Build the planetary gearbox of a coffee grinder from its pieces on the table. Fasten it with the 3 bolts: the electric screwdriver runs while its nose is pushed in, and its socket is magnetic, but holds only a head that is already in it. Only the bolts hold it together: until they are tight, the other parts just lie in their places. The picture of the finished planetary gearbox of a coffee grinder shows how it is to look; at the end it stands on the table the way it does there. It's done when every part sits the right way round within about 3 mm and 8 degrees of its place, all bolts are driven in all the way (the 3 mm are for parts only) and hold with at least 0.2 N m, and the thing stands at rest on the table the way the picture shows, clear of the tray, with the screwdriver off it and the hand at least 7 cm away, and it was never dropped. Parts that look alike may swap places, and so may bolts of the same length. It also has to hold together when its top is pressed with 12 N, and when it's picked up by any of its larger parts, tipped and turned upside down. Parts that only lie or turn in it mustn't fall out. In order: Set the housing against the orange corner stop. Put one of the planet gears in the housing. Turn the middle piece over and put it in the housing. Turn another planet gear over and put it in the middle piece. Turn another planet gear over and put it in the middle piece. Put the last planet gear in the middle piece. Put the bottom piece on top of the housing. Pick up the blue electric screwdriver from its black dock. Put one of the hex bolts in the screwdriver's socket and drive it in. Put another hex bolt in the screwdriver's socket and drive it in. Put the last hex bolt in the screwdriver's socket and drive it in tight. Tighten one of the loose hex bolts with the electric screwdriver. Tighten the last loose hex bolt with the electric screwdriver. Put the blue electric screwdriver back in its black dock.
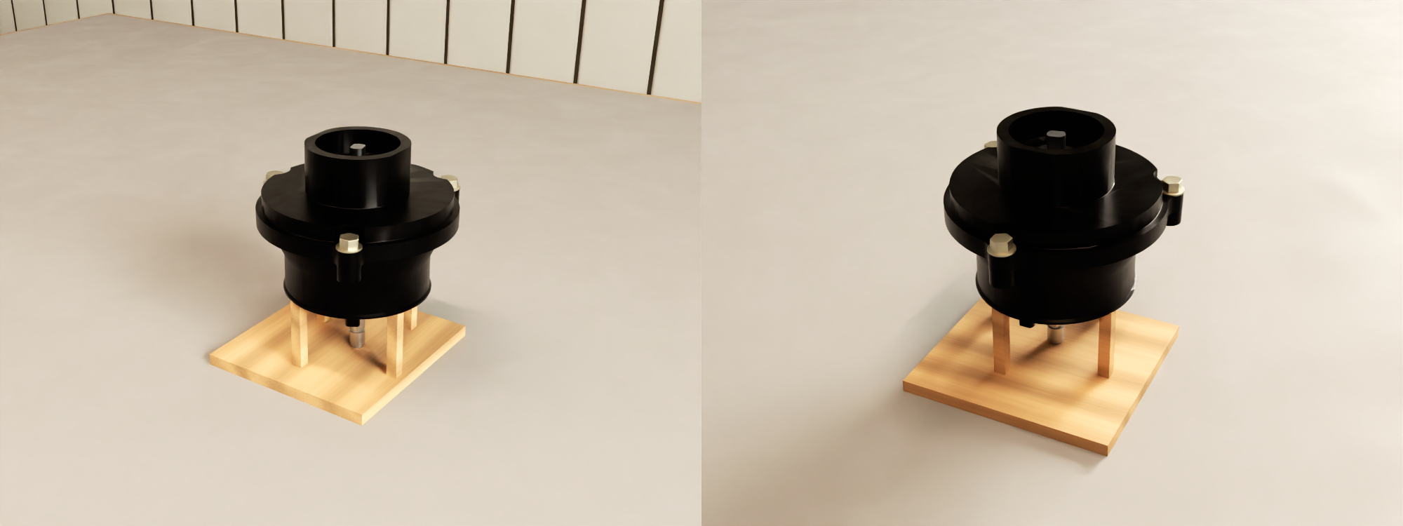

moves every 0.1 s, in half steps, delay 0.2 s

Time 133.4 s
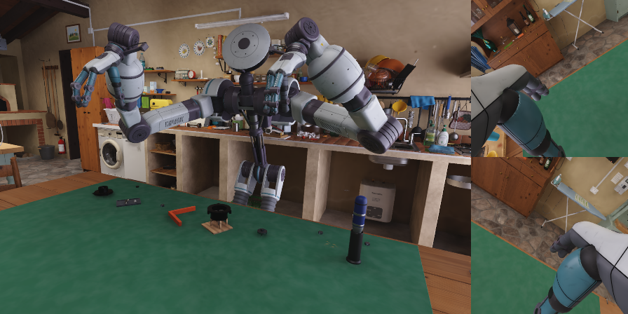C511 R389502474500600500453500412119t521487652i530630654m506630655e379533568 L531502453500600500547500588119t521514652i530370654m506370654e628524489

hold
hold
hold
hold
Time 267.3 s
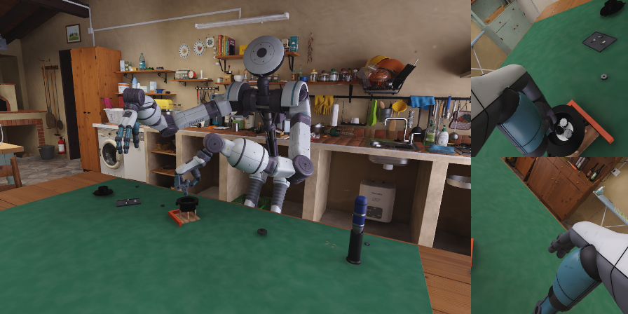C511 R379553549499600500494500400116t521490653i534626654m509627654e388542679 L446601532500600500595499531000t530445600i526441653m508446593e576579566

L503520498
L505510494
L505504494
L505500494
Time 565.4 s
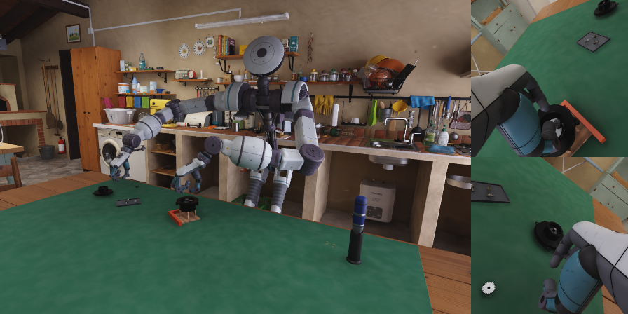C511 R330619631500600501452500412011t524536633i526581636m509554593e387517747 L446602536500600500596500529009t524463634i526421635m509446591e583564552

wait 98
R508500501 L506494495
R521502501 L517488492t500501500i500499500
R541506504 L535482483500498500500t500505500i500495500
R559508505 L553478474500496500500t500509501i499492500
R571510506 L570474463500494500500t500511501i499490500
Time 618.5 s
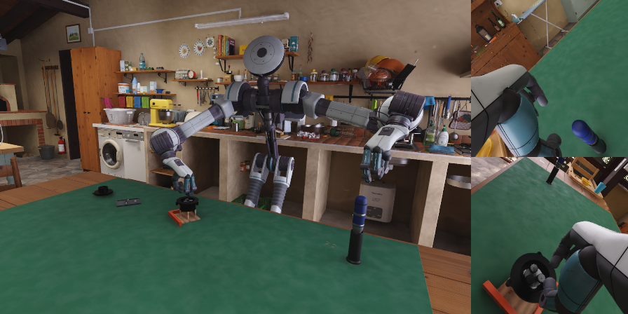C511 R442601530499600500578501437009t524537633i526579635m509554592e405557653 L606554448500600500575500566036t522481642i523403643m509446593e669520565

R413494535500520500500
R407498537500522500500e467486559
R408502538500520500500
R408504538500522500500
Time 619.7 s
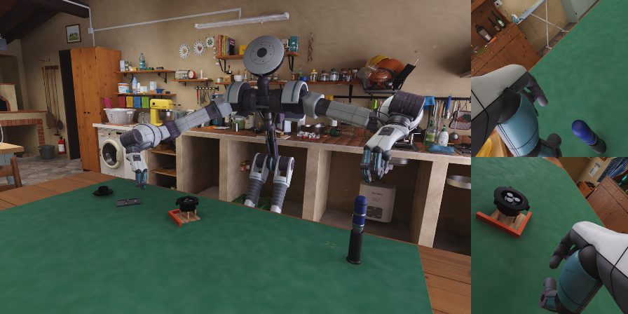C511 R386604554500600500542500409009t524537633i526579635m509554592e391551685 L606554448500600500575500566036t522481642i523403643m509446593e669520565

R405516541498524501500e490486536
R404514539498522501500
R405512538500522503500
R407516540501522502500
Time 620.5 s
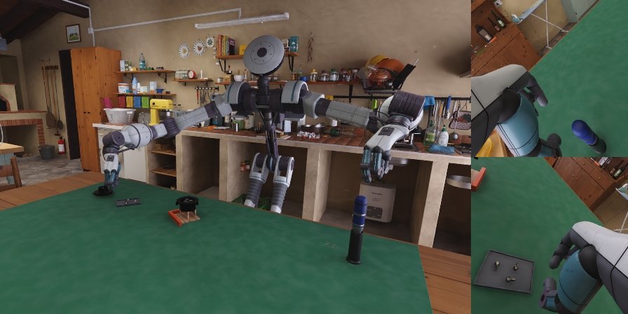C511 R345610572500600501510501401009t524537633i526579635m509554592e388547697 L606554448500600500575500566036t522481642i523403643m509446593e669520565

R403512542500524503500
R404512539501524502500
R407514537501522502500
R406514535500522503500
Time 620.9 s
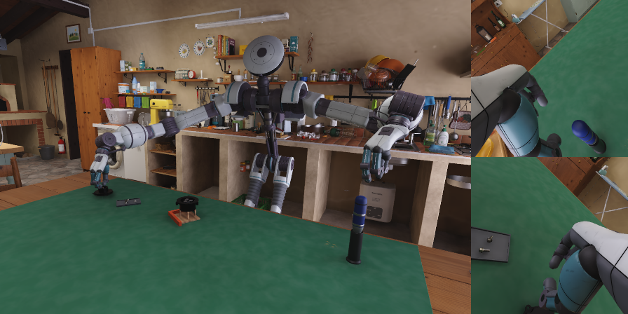C511 R325613581500600500494500400009t524537633i526579635m509554592e388546698 L606554448500600500575500566036t522481642i523403643m509446593e669520565

R405516538500522503500
R411514536501522502500e497486467
R423510532501518502500
R442506523500514503500
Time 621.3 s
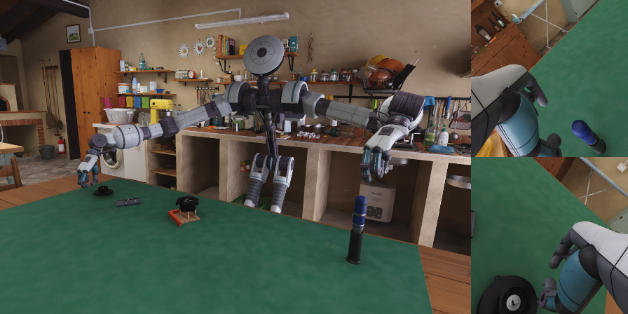C511 R307615588500600500480500402009t524537633i526579635m509554592e388545692 L606554448500600500575500566036t522481642i523403643m509446593e669520565

R463504514500510503500
R481504508
hold
hold
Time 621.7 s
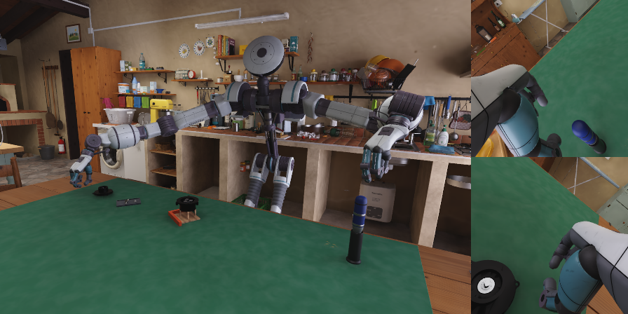C511 R294617594501600500468500405009t524537633i526579635m509554592e387543685 L606554448500600500575500566036t522481642i523403643m509446593e669520565

hold
hold
hold
hold
hold
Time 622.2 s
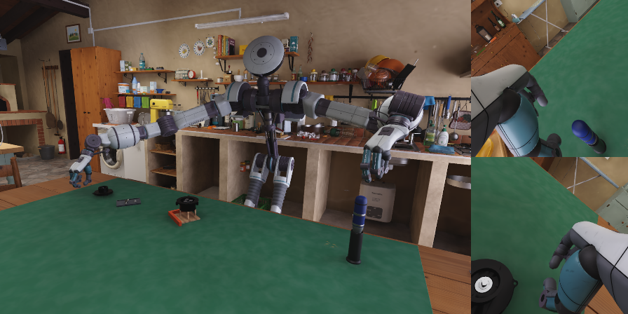C511 R294617594500600500469500405009t524537633i526579635m509554592e388542685 L606554448500600500575500566036t522481642i523403643m509446593e669520565

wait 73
Rt500497504i499504506m499500505
Rt500485515i500519517m498505525
Rt501467520i500538519m498531551
Rt500457515i506542512m499560555
Rt499466505i507530502m502570536
Rt497479498i507510499m502543512
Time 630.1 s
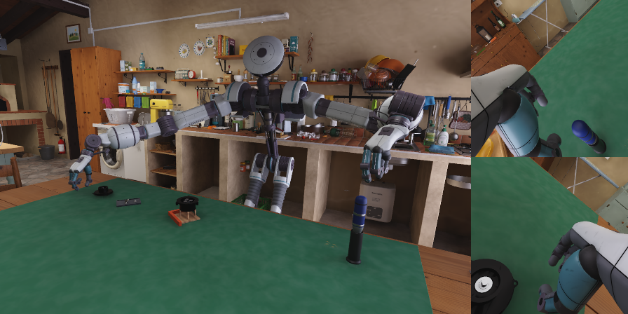C511 R294617594500600500469500405035t525523648i525599652m507559619e388543685 L606554448500600500575500566036t522481642i523403643m509446593e669520565

Ri504504499m502524501
Rm501508499
hold
hold
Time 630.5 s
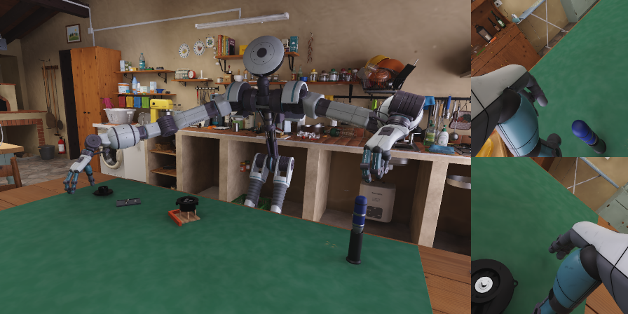C511 R294617594500600500469500405117t522488652i533627655m509624655e388543685 L606554448500600500575500566036t522481642i523403643m509446593e669520565

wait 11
R502496499
R506488501
R515478503t500509501i500497501m500496500
R525472506t500512501i500494501m500493500
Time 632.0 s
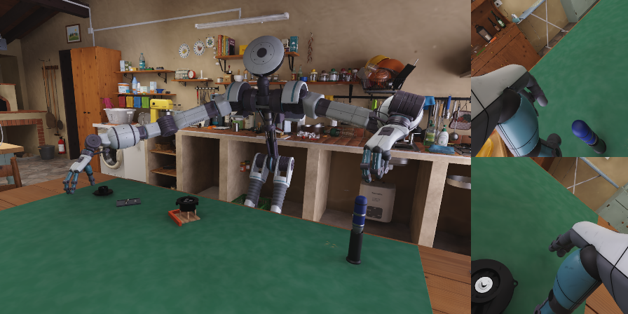C511 R294617594500600500469500405119t522487652i534630654m509630654e387542685 L606554448500600500575500566036t522481642i523403643m509446593e669520565

R530472510t499514501i500490501m500490500
R533482510t499512500i500490500m500489500
R532492508t500511500i500490499m500489500
R531498507t500511500i500490499m500489500
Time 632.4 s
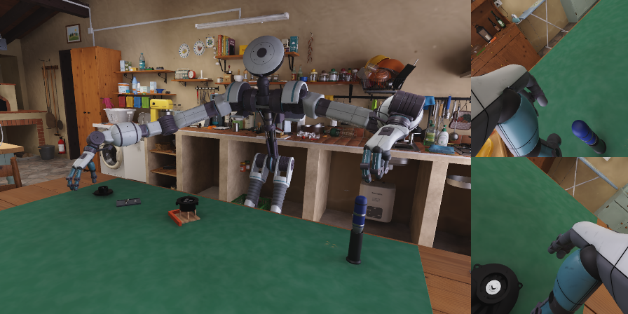C511 R298612595499600500468500405105t522498653i534623655m509623654e386542695 L606554448499600500575501566036t522481642i523403643m509446593e669520565

R529498508t500509500i500490500m500489500
R529498508t500507500i500490500m500489500
R529498508t500505500i500489500m500489500
R528500506t500504500i500495500m500495500
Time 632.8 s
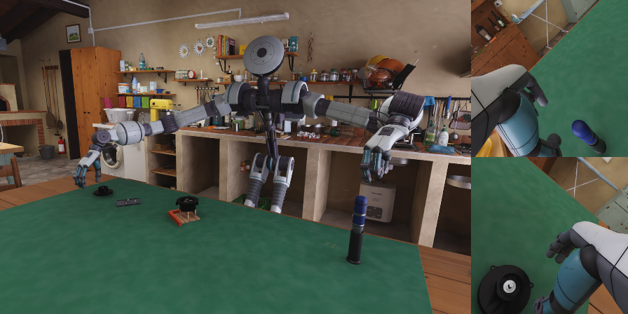C511 R304611596499600500468500405081t521510653i534611654m509611654e386542704 L606554448499600500575500566036t522481642i523403643m509446593e669520565

R528500506i500495500m500495500
R528498506t500503500i500496500
R529498508t500506500m500496500e498486530
R529500508t501517498i499491499m500491498
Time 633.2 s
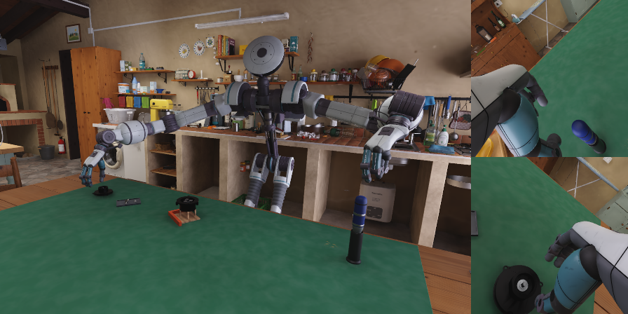C511 R310610597499600500468500405064t521516653i534601654m509600654e386541711 L606554448499600500575501566036t522481642i523403643m509446593e669520565

R526502508t502525496i499487498m500487497
R522510506t500496500i500501500m500502500
R514510505500500500500m500507502
R507514502
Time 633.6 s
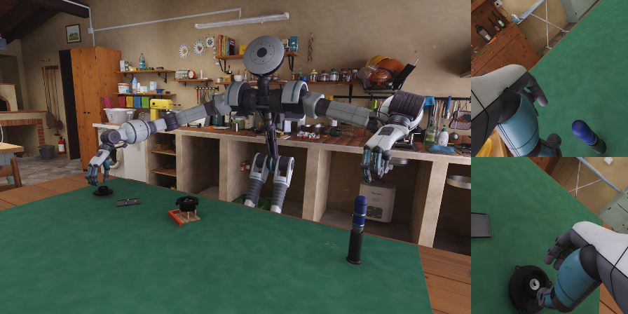C511 R317611599499600500468500405039t522531652i533591654m509591653e386539717 L606554448500600500575500566036t522481642i523403643m509446593e669520565

R503510500m500503501
hold
hold
hold
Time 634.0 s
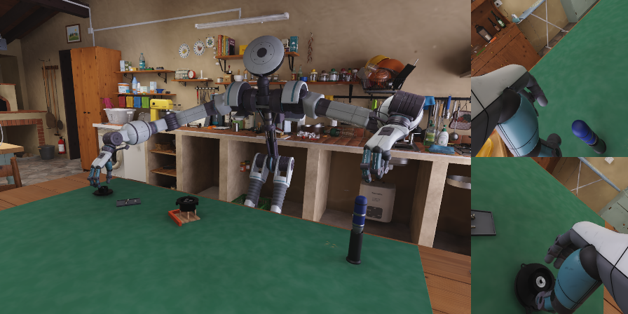C511 R319613600499600500468500405057t521519653i533596654m509597655e386539719 L606554448500600500575500566036t522481642i523403643m509446593e669520565

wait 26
R500502500
R502506499
R502514499
R500520500
R500524500
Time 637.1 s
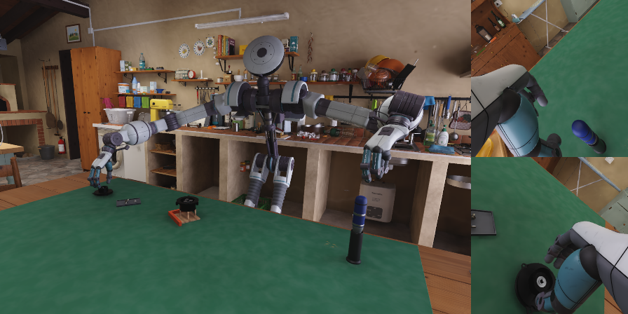C511 R319613600499600500468500405058t521519653i533597654m509597655e386540718 L606554448500600500575500566036t522481642i523403643m509446593e669520565

R498522501
R498518501
R500512500
hold
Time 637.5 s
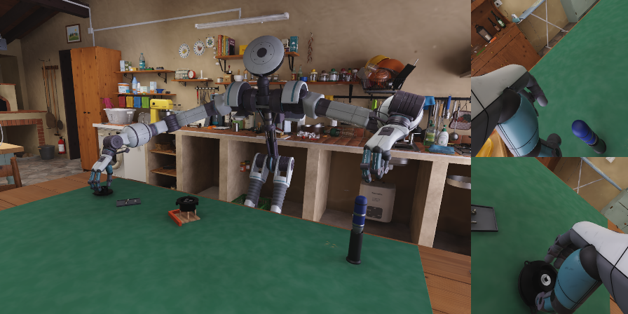C511 R319618600499600500468500405058t521519653i533597654m509597655e387542717 L606554448500600500575500566036t522481642i523403643m509446593e669520565

R500502500
hold
hold
hold
hold
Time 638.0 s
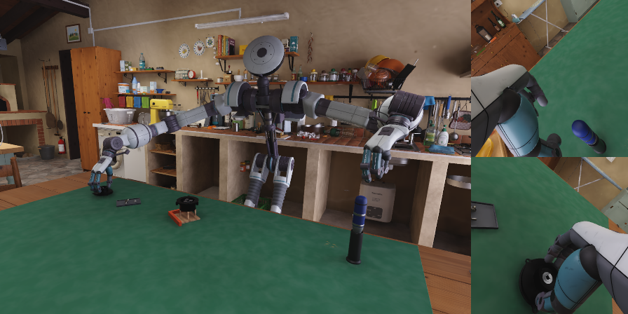C511 R319619600499600500468500405058t521519653i533597654m509597655e387543717 L606554448500600500575500566036t522481642i523403643m509446593e669520565

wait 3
Rt500502501m500499500
Rt500505501i500496501m500496500
R500502500t500506500i500493500m500492500
Rt500505500i500494500m500495500
Rt500505500i500495500m500495500
Rt500499500i500496500m500496500
Rt500505499i500497500m500497499
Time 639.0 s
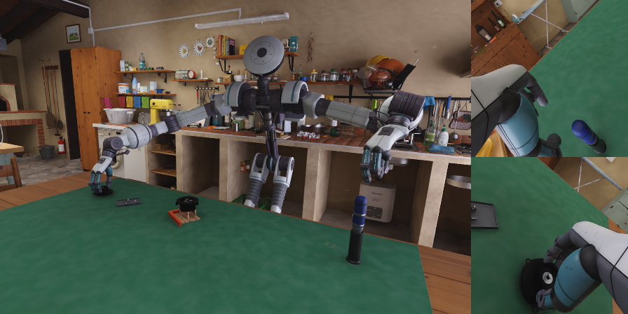C511 R319620600499600500468500405047t522524653i533591654m509591655e387543717 L606554448500600500575500566036t522481642i523403643m509446593e669520565

Rt501514497i499494499m500494498
Rt502524495i499491498m499491497
Ri499490498
Rt502523495i499487497m499488497
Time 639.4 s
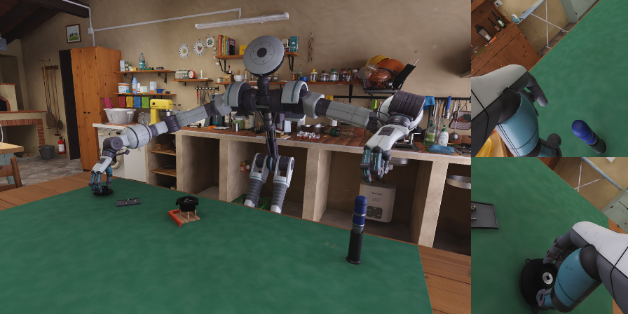C511 R319620600499600500468500405044t522525653i534589655m509589654e387543717 L606554448500600500575500566036t522481642i523403643m509446593e669520565

hold
hold
Rm500489497
Rt501522495i499489498
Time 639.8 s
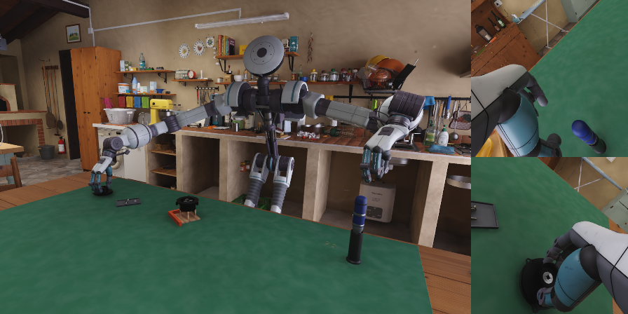C511 R319620600499600500469500405042t522527653i534589655m508588654e387543717 L606554448500600500575500566036t522481642i523403643m509446593e669520565

Rm500490497
Rt501521496
Rt501520496
Ri498490498m500491497
Rt501519496
Rt501518496i499491498
Ri499491498
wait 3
Rt501519496
hold
Ri499490498
hold
hold
R508496494
R517492487m500492498
R536484472500498500500
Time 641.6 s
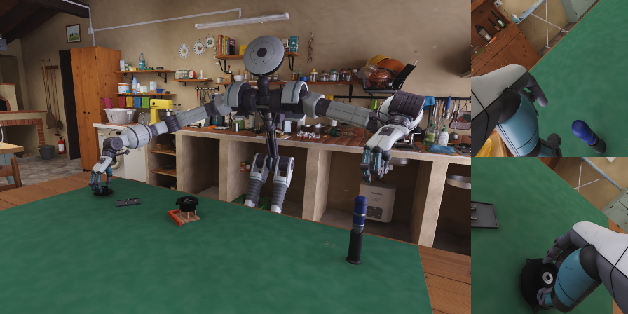C511 R319620600499600500468500405042t521526653i534589655m509588654e387543717 L606554448500600500575500566036t522481642i523403643m509446593e669520565

R555476457500496500500t501518496
R573472444500494500500i499491498
R581474437500492500500e498500481
R584474435500492500500
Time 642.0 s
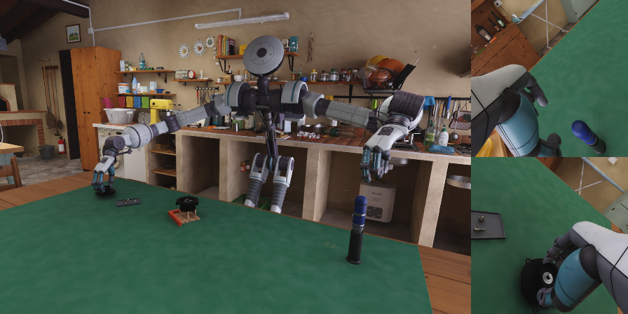C511 R326617594499600500470500405042t521526653i534589655m509588655e387543716 L606554448500600500575500566036t522481642i523403643m509446593e669520565

R583474433500492500500
R585476434499492498500
R585476434499492498500
R585476437500492500500e504510459
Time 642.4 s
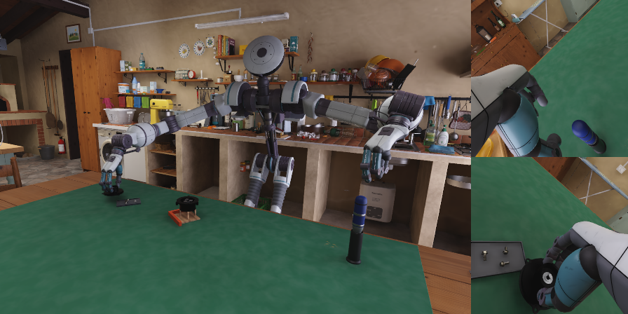C511 R344612580499600500475500403042t521526653i534589655m509588655e387544712 L606554448500600500575500566036t522481642i523403643m509446593e669520565

R587476435502492499500i498491498
R584476432500492500500
R584478432499492498500
R583476431499492498500t502518496
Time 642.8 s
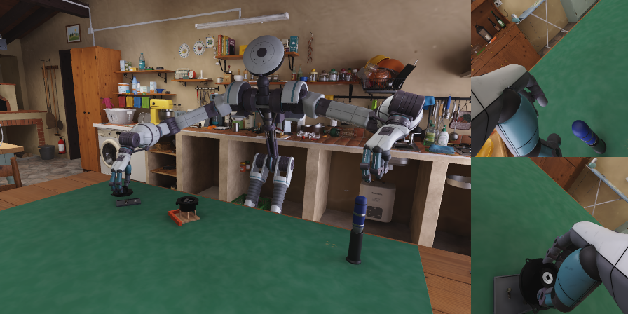C511 R362607566499600500481500402042t521526653i534589655m509588655e388546703 L606554448500600500575500566036t522481642i523403643m509446593e669520565

R583476431500492500500i499490498m500491497e509510437
R584478432500492500500
R584476435500492500500t502519496
R584474435500492500500
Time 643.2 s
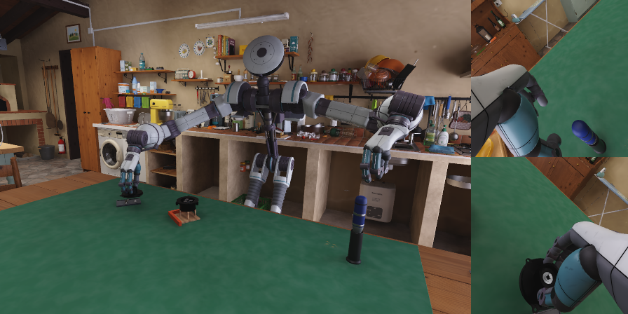C511 R377603553500600500486500401042t521526653i533589655m509588655e390550690 L606554448500600500575500566036t522481642i523403643m509446593e669520565

R583474433500492500500
R584476432500492500500e523504429
R585480434500492500500
R581478437498492501500
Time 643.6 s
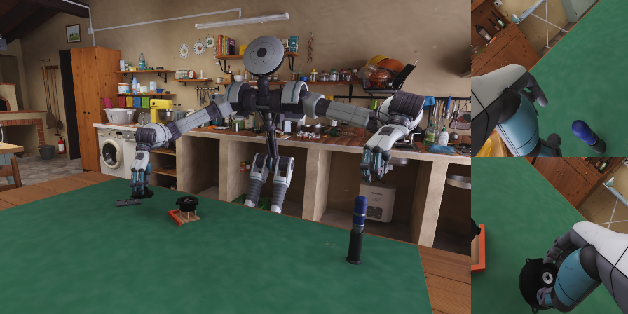C511 R397598537500600500492500400042t522526653i534589655m509588655e394553676 L606554448500600500575500566036t522481642i523403643m509446593e669520565

R571480445498494501500
R554484458499496498500t501519496
R538490473499496498500
R517494487
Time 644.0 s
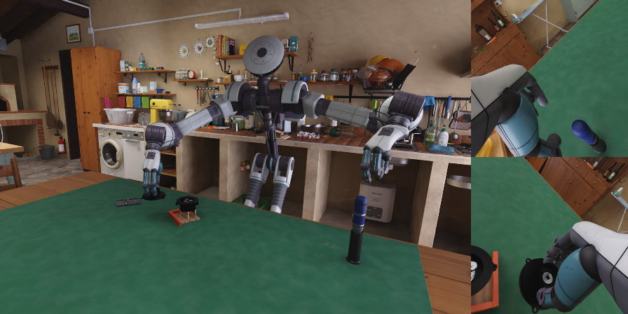C511 R414594523499600500497500400042t522526653i534589655m509588655e400553661 L606554448500600500575500566036t522481642i523403643m509446593e669520565

R505496496
hold
hold
hold
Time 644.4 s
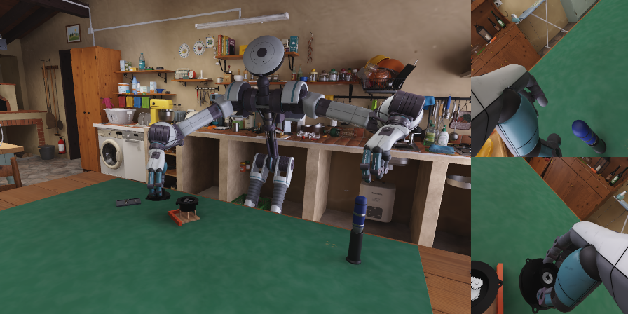C511 R419593519500600500499500400042t522526653i534589655m509588655e402554657 L606554448500600500575500566036t522481642i523403643m509446593e669520565

hold
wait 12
R500498500501500502500
hold
hold
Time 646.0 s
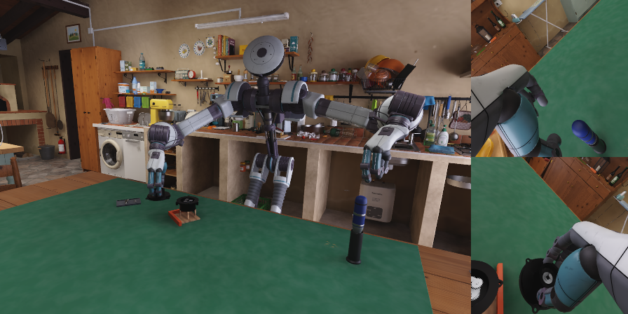C511 R418593519500600500499500400042t522526653i534589655m509588655e402554657 L606554448500600500575500566036t522481642i523403643m509446593e669520565

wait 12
R508498504
R516498508500502500500e495498506
R531498517500506500500
R546494523500508500500
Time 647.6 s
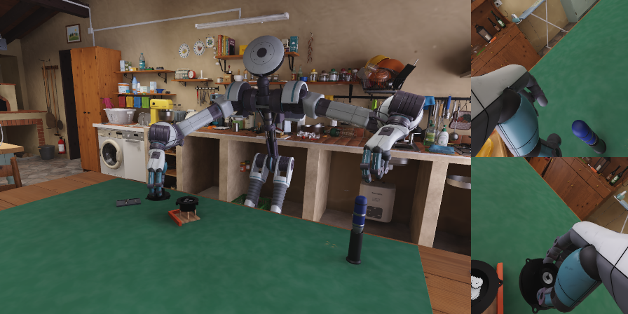C511 R419593520499600500499500400042t522526653i534589655m509588655e402554657 L606554448500600500575500566036t522481642i523403643m509446593e669520565

R563496532500508500500
R576494540500510503500
R582498543500512503500
R579500540501512502500
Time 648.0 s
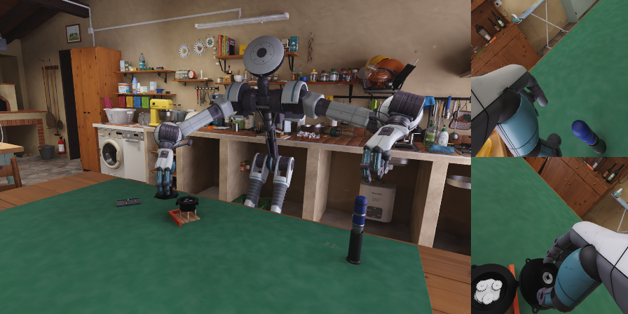C511 R426593523499600500495500400042t522526653i534589655m509588655e401556660 L606554448500600500575500566036t522481642i523403643m509446593e669520565

R563506529501508502500
R543514520500506500500
R523520513e505508504
R509522505
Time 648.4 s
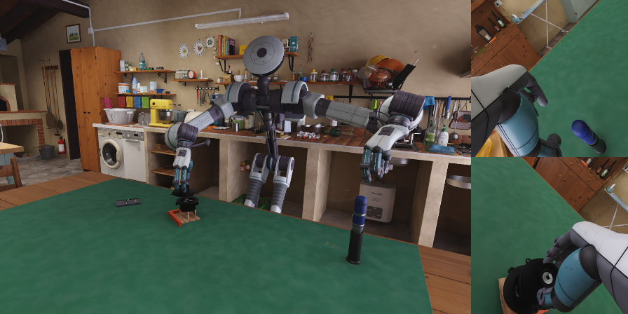C511 R444593532497600499486499401042t522526653i534589655m509588655e404561662 L606554448500600500575500566036t522481642i523403643m509446593e669520565

R500514500
R500512500
R500506500
hold
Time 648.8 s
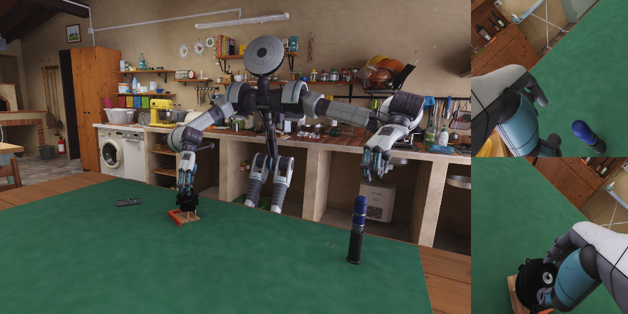C511 R447597534498600499484499401042t522526653i534589655m509588655e404563663 L606554448500600500575500566036t522481642i523403643m509446593e669520565

hold
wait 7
R500500500
R498502501
hold
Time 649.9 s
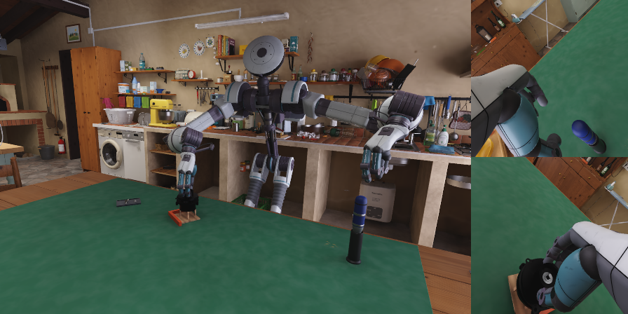C511 R447598534498600500485499401042t522526653i534589655m509588655e405563663 L606554448500600500575500566036t522481642i523403643m509446593e669520565

R501502502t500518497
R501502502
R501502502
R500502500
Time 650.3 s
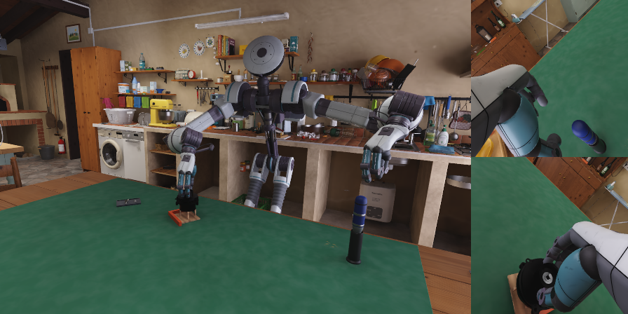C511 R447599534498600500484499401042t522526653i534589655m509588655e405563664 L606554448500600500575500566036t522481642i523403643m509446593e669520565

Rt501517497m500492498
R500502500501496502500t501516497i499491498m500493498
R500502500500488500500
R500504500500484500500t501515497
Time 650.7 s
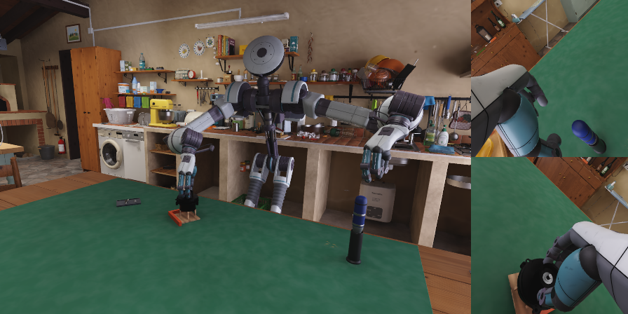C511 R447599534498600500485499401042t521526653i534588655m509588654e405563664 L606554448500600500575500566036t522481642i523403643m509446593e669520565

R497504500500484500500i499492498
R500498500500504500500
R500498500t502516497
hold
